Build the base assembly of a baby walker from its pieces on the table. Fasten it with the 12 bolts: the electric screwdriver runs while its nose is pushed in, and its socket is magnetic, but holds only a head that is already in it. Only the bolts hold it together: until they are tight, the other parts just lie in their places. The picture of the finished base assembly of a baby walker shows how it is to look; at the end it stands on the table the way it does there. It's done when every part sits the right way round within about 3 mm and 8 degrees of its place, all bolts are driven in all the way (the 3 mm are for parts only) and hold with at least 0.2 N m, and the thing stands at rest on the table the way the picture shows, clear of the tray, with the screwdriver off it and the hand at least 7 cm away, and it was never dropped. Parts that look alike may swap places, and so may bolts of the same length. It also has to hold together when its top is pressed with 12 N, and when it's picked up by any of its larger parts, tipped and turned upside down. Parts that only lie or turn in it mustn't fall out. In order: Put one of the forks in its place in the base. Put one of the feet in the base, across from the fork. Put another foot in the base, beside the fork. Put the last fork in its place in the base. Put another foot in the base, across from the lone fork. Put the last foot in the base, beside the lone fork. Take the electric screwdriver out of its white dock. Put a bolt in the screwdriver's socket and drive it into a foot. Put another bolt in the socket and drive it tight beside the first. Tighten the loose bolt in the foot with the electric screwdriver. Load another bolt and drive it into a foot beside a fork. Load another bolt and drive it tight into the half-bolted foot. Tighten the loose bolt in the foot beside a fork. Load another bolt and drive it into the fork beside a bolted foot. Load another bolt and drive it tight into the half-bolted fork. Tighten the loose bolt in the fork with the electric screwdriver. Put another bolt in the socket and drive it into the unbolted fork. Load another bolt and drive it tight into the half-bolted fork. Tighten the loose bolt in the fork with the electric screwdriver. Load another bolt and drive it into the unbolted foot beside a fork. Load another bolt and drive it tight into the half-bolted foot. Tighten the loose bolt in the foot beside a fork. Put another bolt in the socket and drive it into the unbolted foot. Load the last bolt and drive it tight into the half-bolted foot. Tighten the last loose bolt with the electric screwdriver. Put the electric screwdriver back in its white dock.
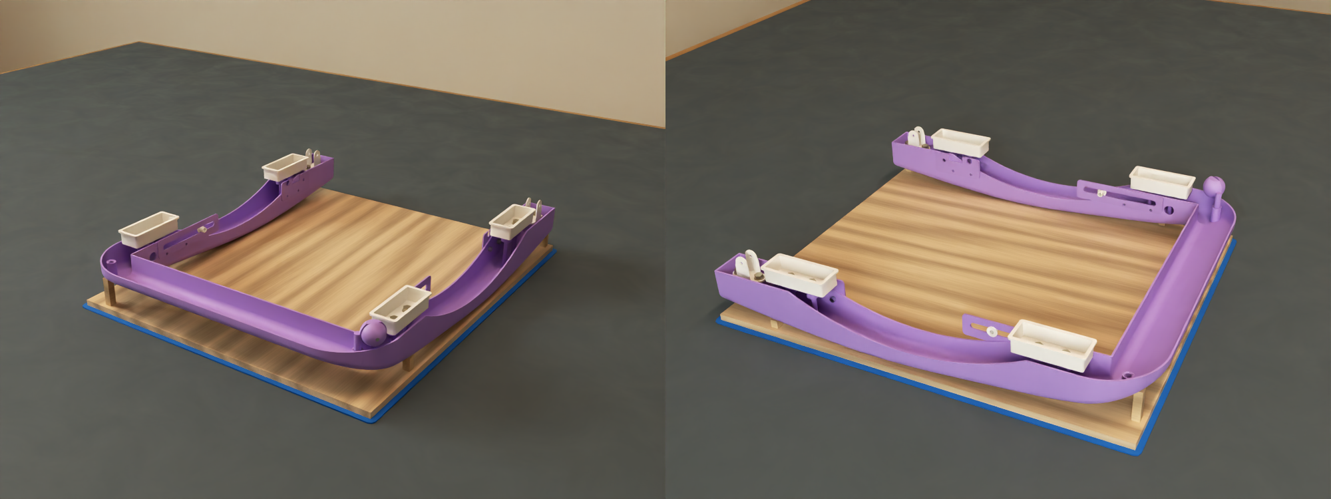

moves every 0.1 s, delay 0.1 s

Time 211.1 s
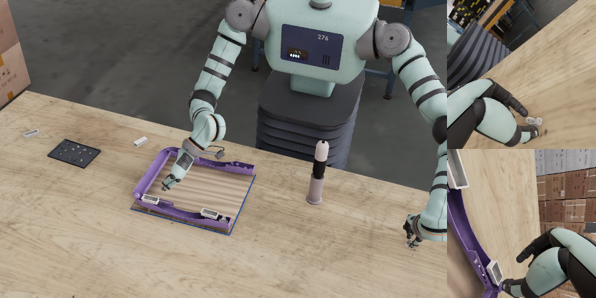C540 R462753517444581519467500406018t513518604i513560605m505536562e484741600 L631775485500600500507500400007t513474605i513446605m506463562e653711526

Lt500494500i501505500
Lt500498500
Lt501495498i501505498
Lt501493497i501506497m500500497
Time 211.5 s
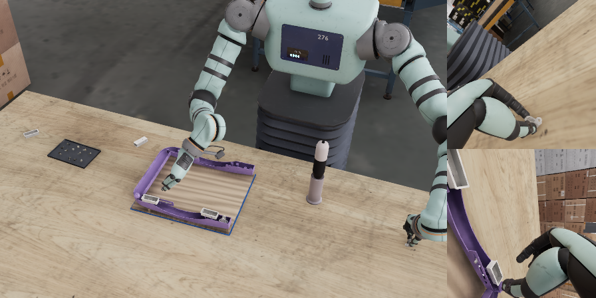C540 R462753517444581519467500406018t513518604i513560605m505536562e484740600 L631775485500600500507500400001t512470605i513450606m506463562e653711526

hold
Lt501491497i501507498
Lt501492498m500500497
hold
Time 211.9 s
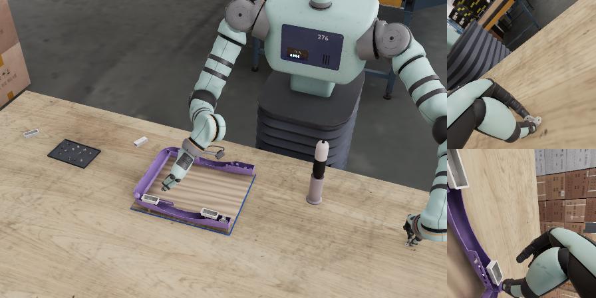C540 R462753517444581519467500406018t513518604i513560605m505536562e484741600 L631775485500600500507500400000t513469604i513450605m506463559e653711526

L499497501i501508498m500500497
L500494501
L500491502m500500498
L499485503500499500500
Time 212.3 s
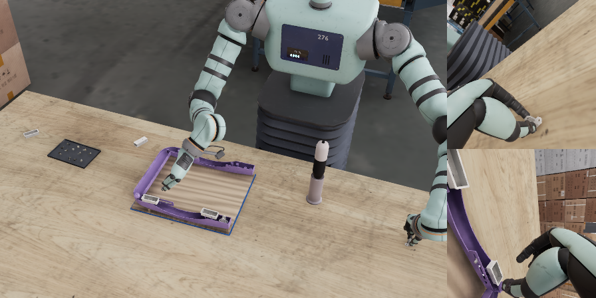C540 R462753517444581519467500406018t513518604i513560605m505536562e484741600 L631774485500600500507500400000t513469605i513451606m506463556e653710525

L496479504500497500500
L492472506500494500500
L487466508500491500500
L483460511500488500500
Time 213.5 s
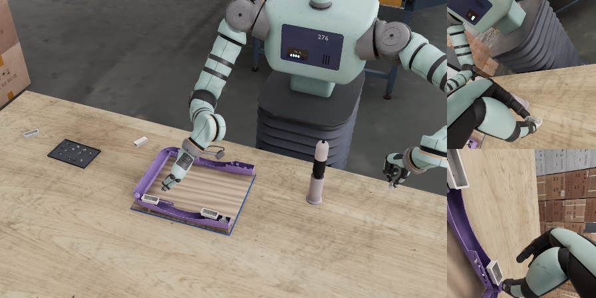C540 R462753517444581519467500406018t513518604i513560605m505536562e484740600 L611728498501600499553499415000t513469605i513451606m506463555e670685528

L476466515501483500500
L476475516501482501500
L476484517500482501500
L476491517500482501500
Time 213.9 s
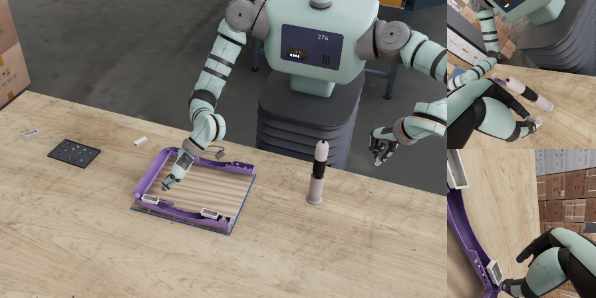C540 R462753517444581519467500406018t513518604i513560605m505536562e484740600 L600714504501600500573499432000t513469605i513451606m506463555e672679529

L475495517500482501500
L474496517500482501500
L474496516500482501500
L473496516500482501500
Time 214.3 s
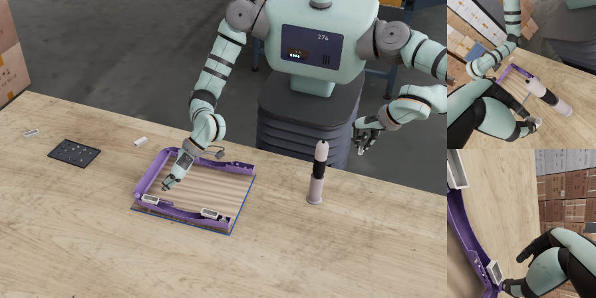C540 R462753517444581519467500406018t513518604i513560605m505536562e484740600 L589712511501600500589499454000t513469605i513451606m506463555e673678530

L473495516500481501500
L473496516500481501500
L473497517500482501500
L473496517500482501500
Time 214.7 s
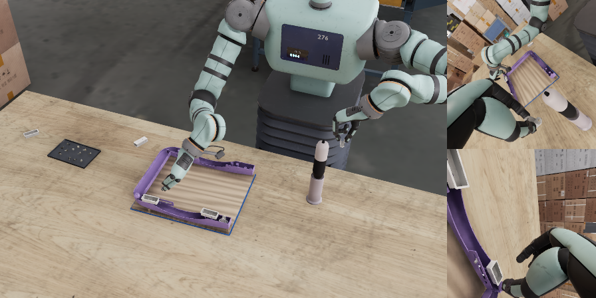C540 R462753517444581519467500406018t513518604i513560605m505536562e484740600 L578711518501600500598499481000t513469605i513451606m506463555e670677528

L473496517500481501500
L474496518499482501500
L474496519499482500500
L474496518500482500500
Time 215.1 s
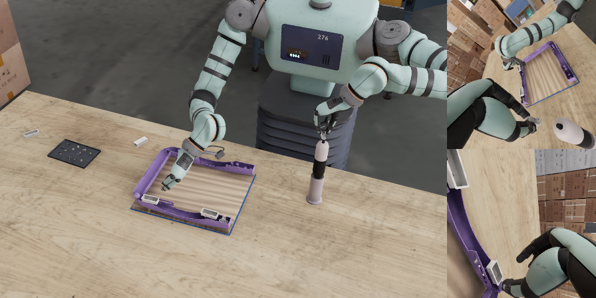C540 R462753517444581519467500406018t513518604i513560605m505536562e484740600 L566710525501600500600499508000t513469605i513451606m506463555e662674523

L474496518500482501500
L474496518500482501500
L475498517500482501500
L476505517500482500500
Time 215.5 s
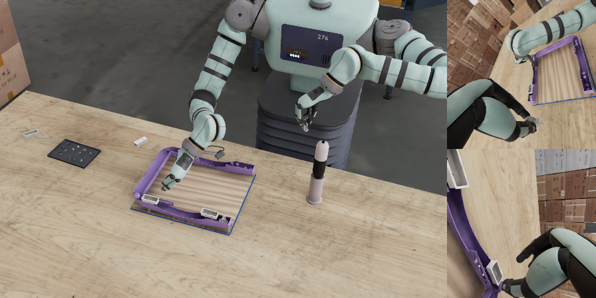C540 R461753517444581519467500406018t513518604i513560605m505536562e484740600 L554709532500600500594499535000t513469605i513451606m506463555e647670517

L476513517500482500500
L477523517500482500500
L478532517500483500500
L477539517500483501500
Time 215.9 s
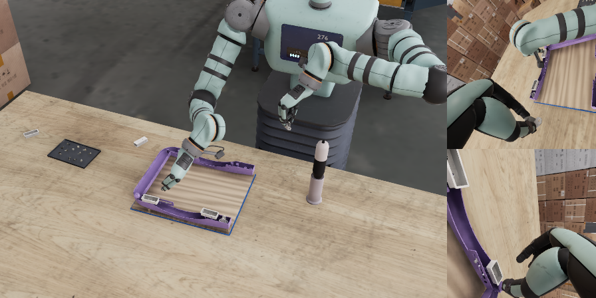C540 R461753517444581519467500406018t513518604i513560605m505536562e484740600 L544715539501600501580499559000t513469605i513451606m506463555e627668514

L477542517499483501500
L477543516499483500500
L478543516500483500500
L479543517500483501500e457530516
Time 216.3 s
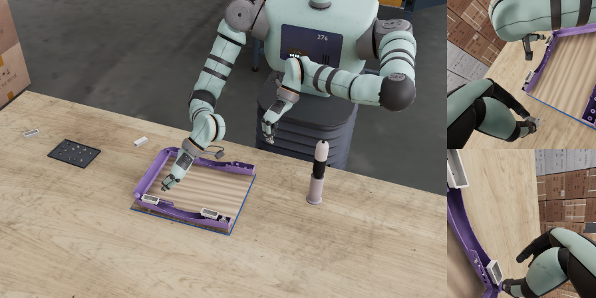C540 R461753517444581519467500406018t513518604i513560605m505536562e484740600 L533734545501600500563500578000t513469605i513451606m506463555e603675516

L479541516500484501500
L480539514500485501500
L483535512500487500500
L488528509501491500500
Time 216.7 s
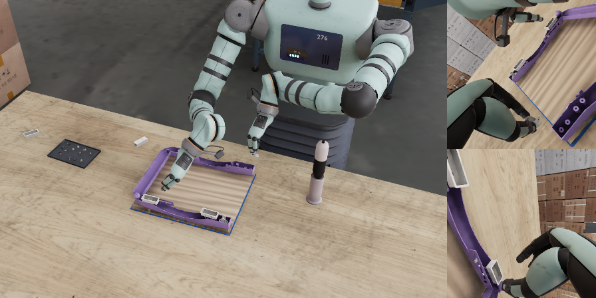C540 R461753517444581519467500406018t513518604i513560605m505536562e484741600 L523753552500600500542500591000t513469605i513451606m506463555e585687525

L493520505501494501500t502492498
L498512502
L501505500
L502501500t501492498
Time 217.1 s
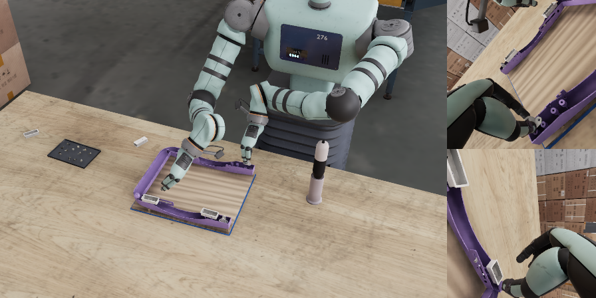C540 R461753517444581519467500406018t513518604i513560605m505536562e484741600 L519763554500600500533500594000t513469605i513451606m506463555e580694530

hold
hold
hold
hold
hold
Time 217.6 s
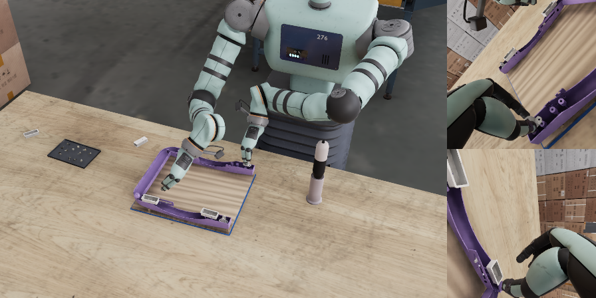C540 R461753517444581519467500406018t513518604i513560605m505536562e484741600 L519763554500600500533500594000t514469605i513451606m506463555e580694530

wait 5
Lt500492498
hold
hold
hold
Lt501492497
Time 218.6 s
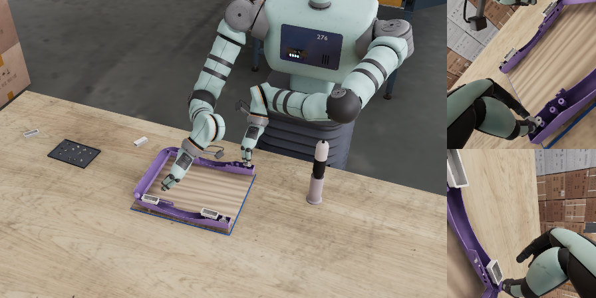C540 R461753517444581519467500406018t513518604i513560605m505536562e484741600 L519763554500600500533500594000t513469605i513451606m506463555e580694530

hold
hold
hold
hold
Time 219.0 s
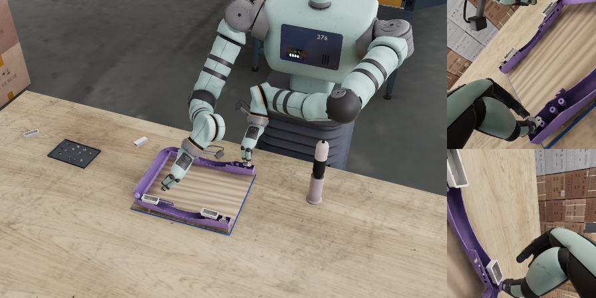C540 R461753517444581519467500406018t513518604i513560605m505536562e484741600 L519763554500600500533500594000t513469605i513451606m506463555e580694530

hold
L502500500
L503502500500501501500
L503504500500502501500
L502505500500502501500
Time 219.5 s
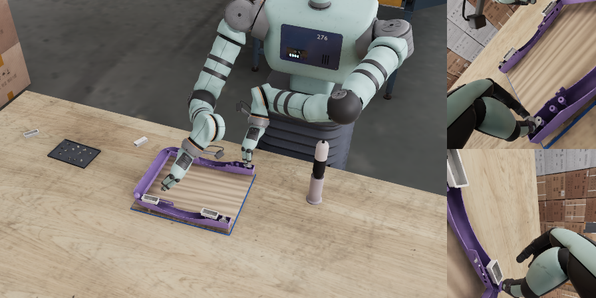C540 R461753517444581519467500406018t513518604i513560605m505536562e484741600 L520764554499600501534500594000t513469605i513451606m506463555e580695530

L501504500
L501502500
L502501501
hold
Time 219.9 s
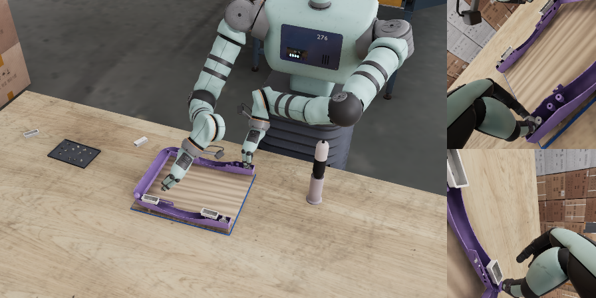C540 R461753517444581519467500406018t513518604i513560605m505536562e484741600 L520766553499600500535500594000t513469605i513451606m506463555e581697529

Lt500493498
hold
hold
hold
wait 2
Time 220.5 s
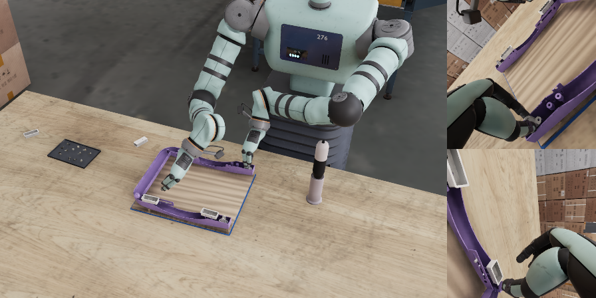C540 R461753517444581519467500406018t513518604i513560605m505536562e484741600 L520767554499600501535500594000t513469605i513451606m506463555e581697529

hold
hold
hold
hold
hold
hold
hold
hold
hold
hold
hold
hold
hold
hold
hold
hold
hold
hold
hold
hold
hold
hold
hold
hold
hold
hold
hold
hold
hold
hold
hold
hold
hold
hold
hold
hold
hold
hold
hold
hold
hold
hold
hold
hold
hold
hold
hold
hold
hold
hold
hold
hold
hold
hold
hold
Lt501493498
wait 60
Lt500495498i501506498
Lt500498499i500502499
Lt500501500i500499500
Lt500501500i500498500
Lt500502500i500498500
Lt500502500i499497500
Lt500506500i499495500m500500501
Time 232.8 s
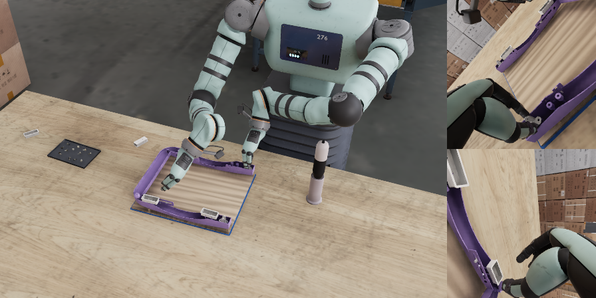C540 R461753517444581519467500406018t513518604i513560605m505536562e484741600 L520767554499600501535500594003t513471605i513449606m506463555e581697529

Lm500501503
Lm500502504
hold
Lm500501503
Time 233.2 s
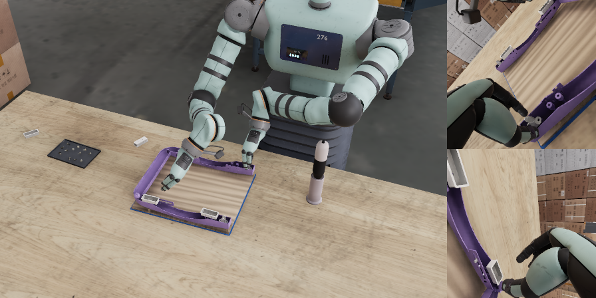C540 R461753517444581519467500406018t513518604i513560605m505536562e484741600 L520767554499600501535500594010t513477605i512444606m506464558e581697529

L501497500
L501494500
L502489500m500499501
L504483498i500501500
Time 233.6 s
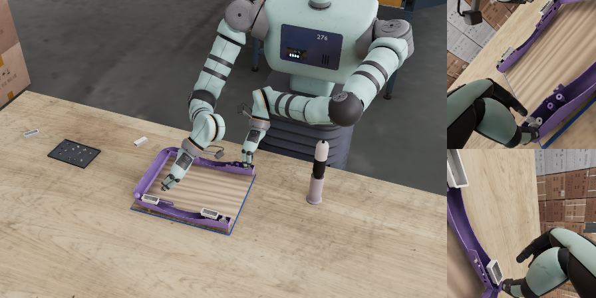C540 R461753517444581519467500406018t513518604i513560605m505536562e484741600 L520766553499600501535500594010t513477605i512444606m506465560e581696529

L507475494
L511469491m499499501
L515465485
L519462480
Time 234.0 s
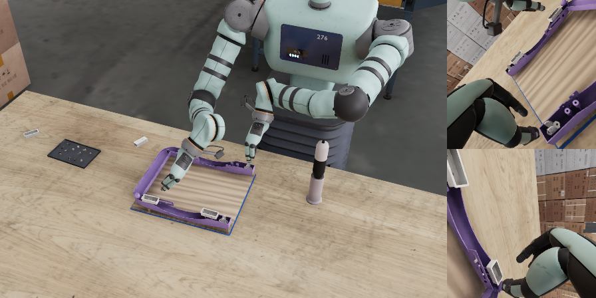C540 R461753517444581519467500406018t513518604i513560605m505536562e484741600 L523756551498600501535500594011t513477605i512444606m506464561e584689526

L521460478
L522460477
L522459478
L521459478m500500501
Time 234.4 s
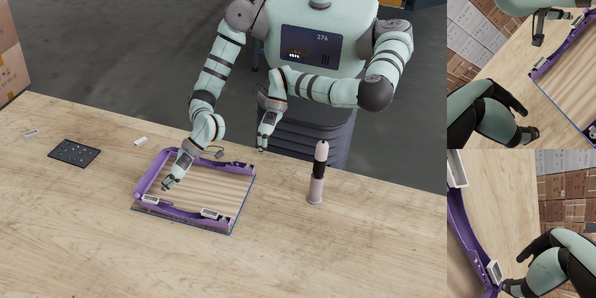C540 R461753517444581519467500406018t513518604i513560605m505536562e484741600 L531739541498600501535500594011t513477605i513444606m505464562e597676518

L521460476e537479492
Re496497499 L521461475
L523464474
L525466473
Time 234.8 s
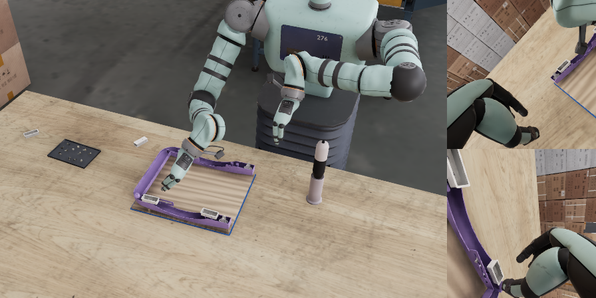C540 R461753517444581519467500406018t513518604i513560605m505536562e483741600 L540722531498600501535500594011t513477605i513444606m505464562e613665515

R501499501 L527469473
L528469473
L528469472
L527469470
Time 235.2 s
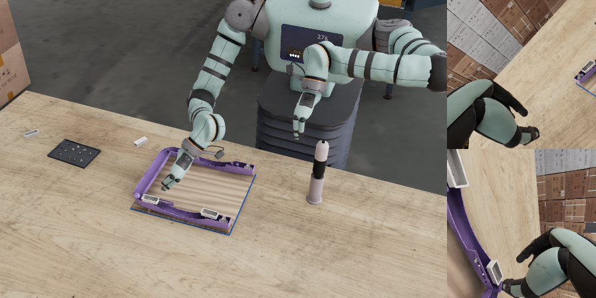C540 R461753517444581519467500406018t513518604i513560605m505536562e483740600 L552708518498600501535500594011t513477605i513444606m505464562e632659516

L527470471
L527470472e531500509
Re500499499 L528471471
L528471470
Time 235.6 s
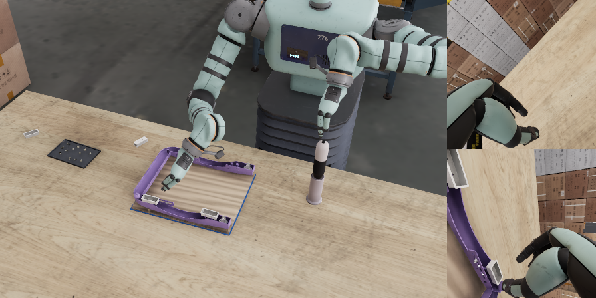C540 R461753517444581519467500405018t513518604i513560605m505536562e483741600 L564695505498600501535500594011t513477605i513444606m505464562e648657520

L527469471
L526472471
L526473470
L528476468
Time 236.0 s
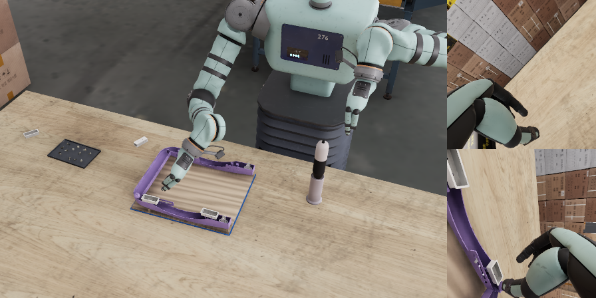C540 R461753517444581519467500406018t513518604i513560605m505536562e483740600 L576682491498600501535500594011t513477605i513444606m505464562e658655525

L530480467
L531484466
L532487465499500500500
L531490466
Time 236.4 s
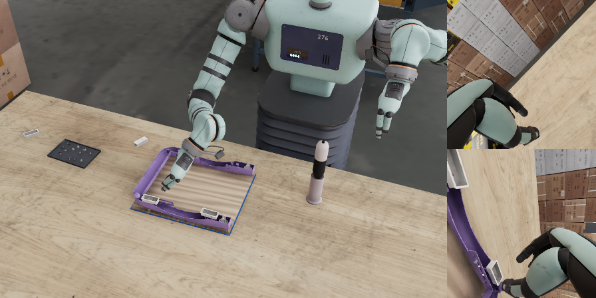C540 R461753517444581519467500406018t513518604i513560605m505536562e483740600 L589674476499600501535499594011t513477605i513444606m505464562e662655527

L527492471
L523493477
L516495484
L509496491
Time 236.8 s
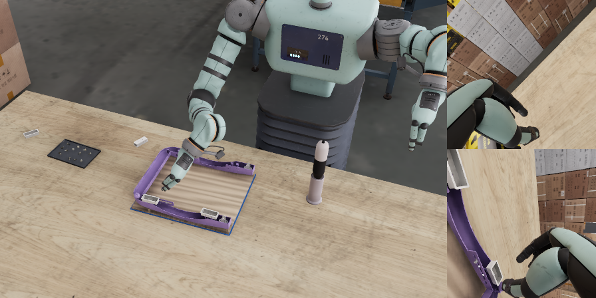C540 R462753517444581519467500406018t513518604i513560605m505536562e483740600 L602671462498600501536499593011t513477605i513444606m505464562e663657527

L504497497
L501498500
hold
hold
